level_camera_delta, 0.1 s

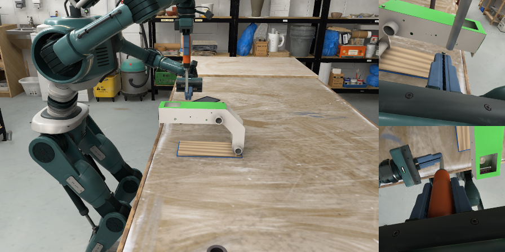R -9 212 1233, 0 100 -1, -4 -1 -100, 29. L -4 395 1242, -4 23 -97, -100 0 4, 2. Base. Camera 560, 0 39 92, 100 0 0

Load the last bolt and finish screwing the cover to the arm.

R503503500500500500471 L500500500500500500498 B500500500
